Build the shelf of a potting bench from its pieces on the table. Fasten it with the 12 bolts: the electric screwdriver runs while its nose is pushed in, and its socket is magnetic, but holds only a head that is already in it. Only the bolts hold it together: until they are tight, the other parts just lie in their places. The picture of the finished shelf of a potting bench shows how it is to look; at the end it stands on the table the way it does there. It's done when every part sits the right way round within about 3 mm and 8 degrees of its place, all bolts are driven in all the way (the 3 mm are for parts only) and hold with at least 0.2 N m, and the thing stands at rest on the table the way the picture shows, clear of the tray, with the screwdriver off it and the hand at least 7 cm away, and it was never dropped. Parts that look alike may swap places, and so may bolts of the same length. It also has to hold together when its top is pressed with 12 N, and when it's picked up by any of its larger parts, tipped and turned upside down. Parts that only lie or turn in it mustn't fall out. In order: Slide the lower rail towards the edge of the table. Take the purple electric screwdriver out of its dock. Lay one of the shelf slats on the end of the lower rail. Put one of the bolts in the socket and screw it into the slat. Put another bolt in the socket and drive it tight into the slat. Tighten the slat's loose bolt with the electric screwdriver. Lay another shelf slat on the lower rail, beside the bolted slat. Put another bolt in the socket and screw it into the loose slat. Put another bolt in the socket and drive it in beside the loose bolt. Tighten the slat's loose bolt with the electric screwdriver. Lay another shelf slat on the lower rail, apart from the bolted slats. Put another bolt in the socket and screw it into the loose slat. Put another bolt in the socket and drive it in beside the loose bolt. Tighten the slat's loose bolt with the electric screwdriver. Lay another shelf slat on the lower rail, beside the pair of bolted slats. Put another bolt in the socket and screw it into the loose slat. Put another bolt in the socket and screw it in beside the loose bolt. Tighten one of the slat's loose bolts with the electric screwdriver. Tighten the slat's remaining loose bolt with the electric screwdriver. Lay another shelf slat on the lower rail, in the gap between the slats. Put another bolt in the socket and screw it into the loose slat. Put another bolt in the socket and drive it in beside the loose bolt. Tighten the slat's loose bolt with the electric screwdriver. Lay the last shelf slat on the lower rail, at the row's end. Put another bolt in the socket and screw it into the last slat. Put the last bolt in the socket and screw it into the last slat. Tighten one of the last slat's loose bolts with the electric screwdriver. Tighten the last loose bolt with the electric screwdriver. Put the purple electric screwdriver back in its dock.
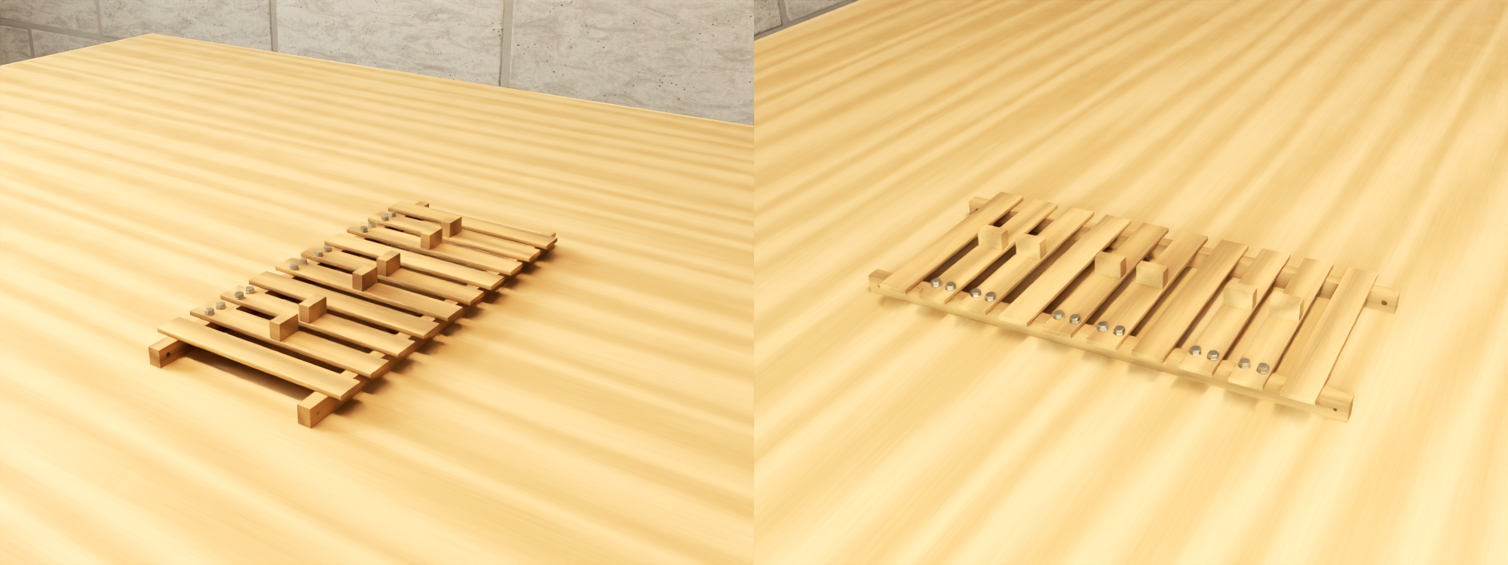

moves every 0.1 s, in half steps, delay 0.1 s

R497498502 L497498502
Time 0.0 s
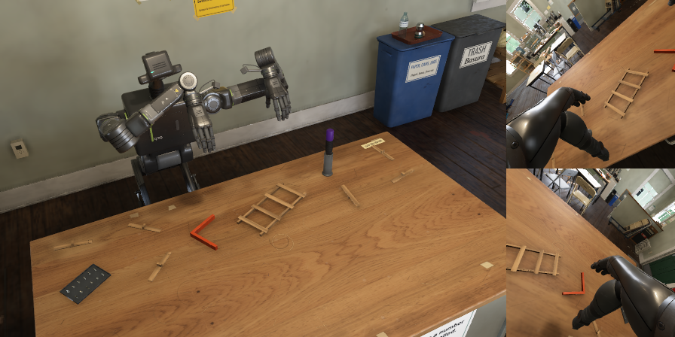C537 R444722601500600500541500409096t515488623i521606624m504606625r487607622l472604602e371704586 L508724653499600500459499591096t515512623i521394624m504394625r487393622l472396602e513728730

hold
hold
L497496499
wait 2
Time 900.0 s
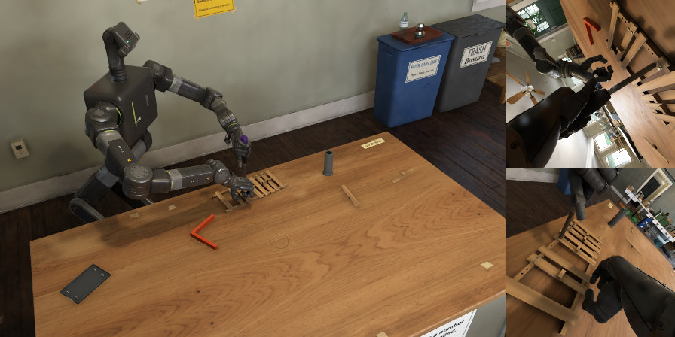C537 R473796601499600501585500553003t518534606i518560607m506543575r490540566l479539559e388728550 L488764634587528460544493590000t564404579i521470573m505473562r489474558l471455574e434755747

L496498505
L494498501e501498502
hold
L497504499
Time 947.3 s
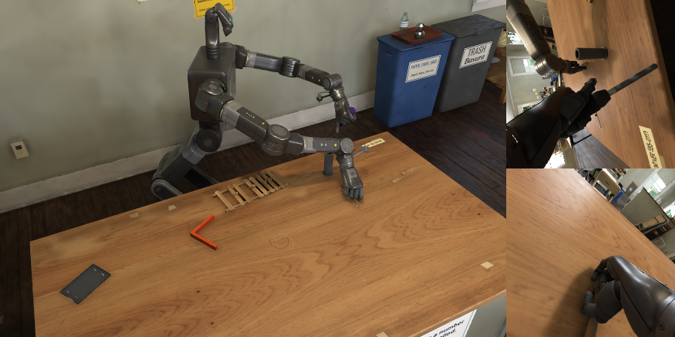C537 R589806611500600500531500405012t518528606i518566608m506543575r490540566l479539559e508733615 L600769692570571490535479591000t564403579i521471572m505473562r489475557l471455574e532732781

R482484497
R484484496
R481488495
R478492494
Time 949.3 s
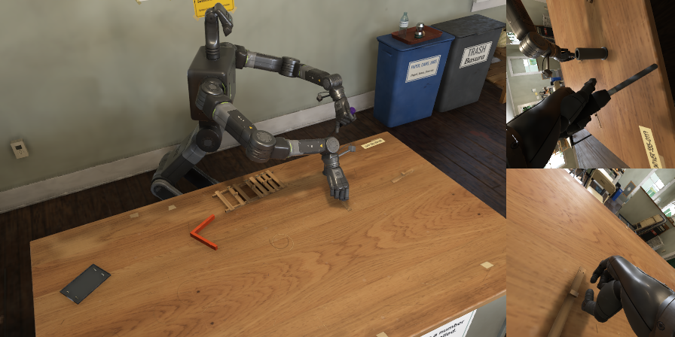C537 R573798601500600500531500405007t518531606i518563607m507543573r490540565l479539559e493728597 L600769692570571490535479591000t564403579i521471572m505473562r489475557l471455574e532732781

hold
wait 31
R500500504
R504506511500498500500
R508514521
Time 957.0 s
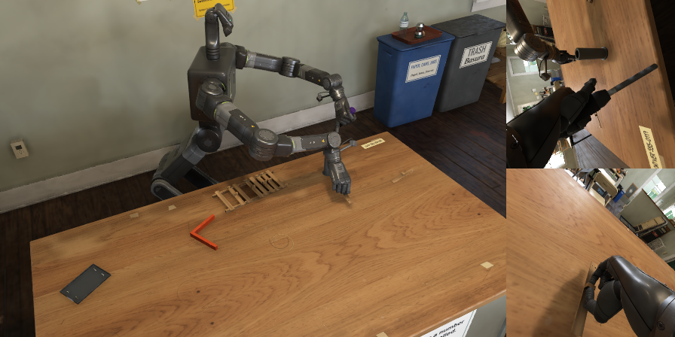C537 R575795606500600501533501406000t518536606i519555607m507544566r490542559l479541554e496727598 L600769692570571490535479591000t564403579i521471572m505473562r489475557l471455574e533732781

hold
Rt501502500
hold
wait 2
Rt500503499
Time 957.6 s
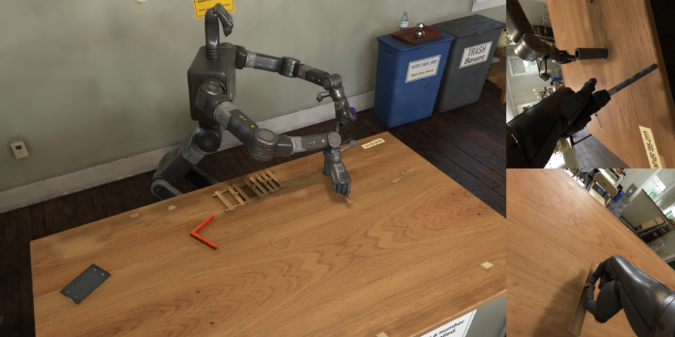C537 R575795606500600501533501406000t518535606i519555608m507544566r490542559l479541554e496727598 L600769692570571490535479591000t564403579i521471572m505473562r489475557l471455574e533732781

hold
hold
hold
hold
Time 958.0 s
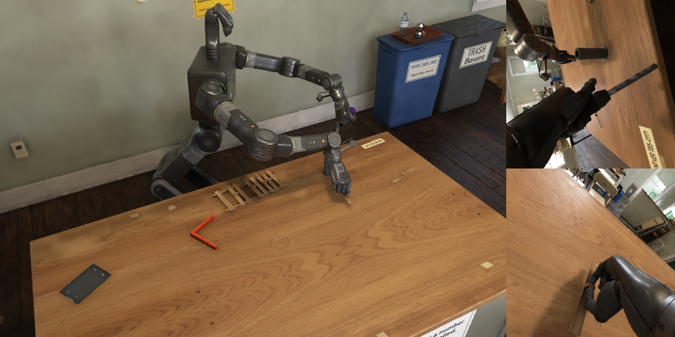C537 R575795606500600501533501406000t518536606i519555608m507544566r490542559l479541554e496727598 L600769692570571490535479591000t564403579i521471572m505473562r489475557l471455574e533732781

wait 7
Ri501497498
hold
hold
hold
hold
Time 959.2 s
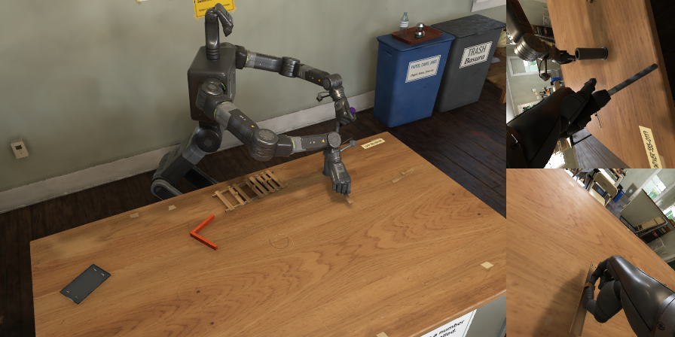C537 R575795606500600501533501406000t518536606i519555607m507544566r490542559l479541554e496727598 L600769692570571490535479591000t564403579i521471572m505473562r489475557l471455574e533732781

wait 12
Rt501502499
hold
hold
Ri500497499
hold
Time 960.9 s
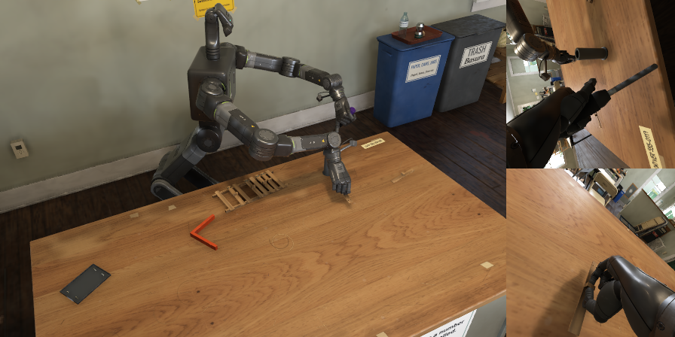C537 R575795606500600501533501406000t518536606i519555607m507544566r490542559l479541554e496727598 L600769692570571490535479591000t564403579i521471572m505473562r489475557l471455574e533732781

hold
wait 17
Ri501497498
hold
R497496502500498500500
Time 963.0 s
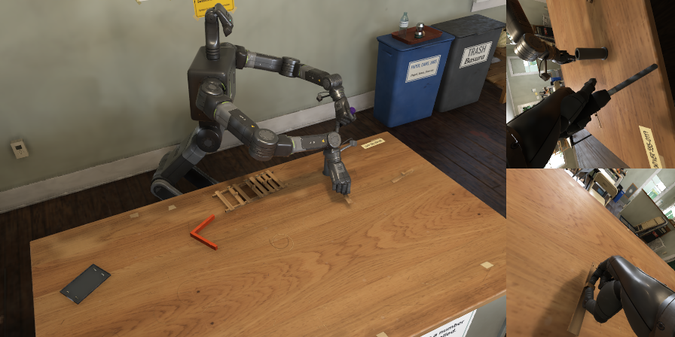C537 R575795606500600501533501406000t518536606i519555608m507544566r490542559l479541554e496727598 L600769692570571490535479591000t564403579i521471572m505473562r489475557l471455574e533732781

R492496502503494505500
R486496504506488510500
R477496504512480516500
R471496505514476520500
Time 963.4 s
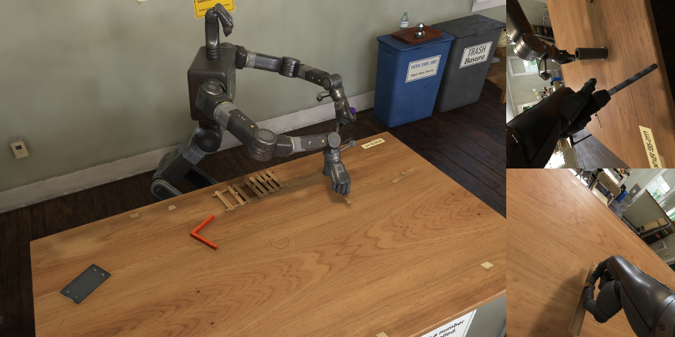C537 R574795606497600502537504407000t518535606i519555607m507544566r490542559l479541554e495727598 L600769692570571490535479591000t564403579i521471572m505473562r489475557l471455574e533732781

R468496505516474523500
R469496506517472525500
R469494506517472525500e492486491
R467494507517470525500
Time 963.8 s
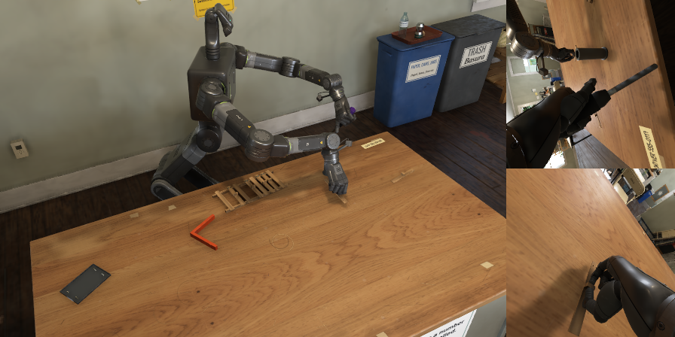C537 R568795607481598511551519416000t518535606i519555607m507544566r490542559l479541554e492725595 L600769692570571490535479591000t564403579i521471572m505473562r489475557l471455574e533732781

R464496509518470522500
R463498508518470522500
R462496506517470520500
R464496505518468519500
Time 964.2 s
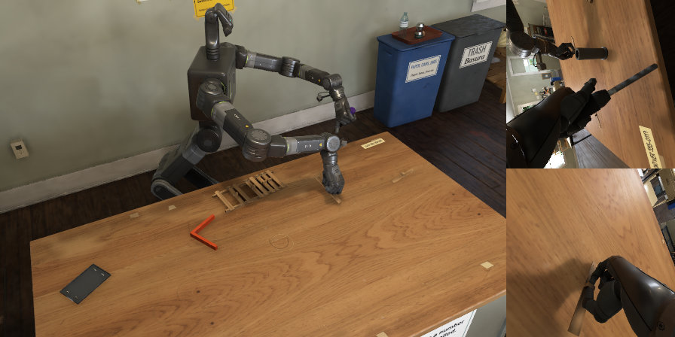C537 R560794608463591516562537431000t518535606i519555607m507544566r490542559l479541554e490723592 L600769692570571490535479591000t564403579i521471572m505473562r489475557l471455574e532732781

R464498505519468517500
R464500505518468515500
R465500507518468515500
R463496508520468514500
